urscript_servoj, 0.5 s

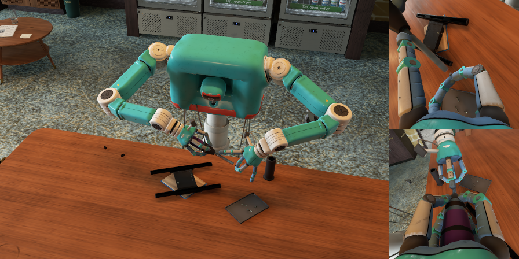R joints 61 38 -58 105 95 -40 120, 424 53 183, -1 88 -47, 53 -40 -75, 22, tips 0 -15 122, 18 0 122, 0 21 122, -18 0 122. L joints 49 64 -51 111 -78 58 -134, 424 172 111, 0 -64 -77, -100 0 0, 0, tips 0 5 110, 89 0 114, 0 -6 110, -84 0 117. Torso joints 399. Base. Camera 1628 324 1156, -78 -21 -58, -27 96 1
servoj([1.0669, 0.6588, -1.0119, 1.8295, 1.6559, -0.6988, 2.1002]) # right
rq_move(210) # right
set_thumb([0.000, -0.015, 0.122]) # right
set_index([0.018, 0.000, 0.122]) # right
set_middle([0.000, 0.021, 0.122]) # right
set_ring([-0.018, 0.000, 0.122]) # right
servoj([0.8551, 1.1142, -0.8970, 1.9361, -1.3672, 1.0196, -2.3447]) # left
rq_move(255) # left
set_thumb([0.000, 0.005, 0.110]) # left
set_index([0.089, 0.000, 0.114]) # left
set_middle([0.000, -0.006, 0.110]) # left
set_ring([-0.084, 0.000, 0.117]) # left
set_torso([0.399])
set_base([0.000, 0.000, 0.0000])

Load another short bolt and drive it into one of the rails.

servoj([1.0703, 0.6441, -1.0169, 1.8147, 1.6505, -0.6965, 2.0984]) # right
rq_move(240) # right
set_thumb([0.001, 0.003, 0.112]) # right
set_index([-0.020, 0.008, 0.087]) # right
set_middle([0.001, -0.020, 0.083]) # right
set_ring([0.016, 0.009, 0.097]) # right
servoj([0.8561, 1.1152, -0.8960, 1.9373, -1.3663, 1.0205, -2.3436]) # left
set_thumb([0.000, 0.003, 0.109]) # left
set_index([0.090, 0.000, 0.114]) # left
set_middle([0.000, -0.003, 0.108]) # left
set_base([0.000, 0.000, 0.0003])
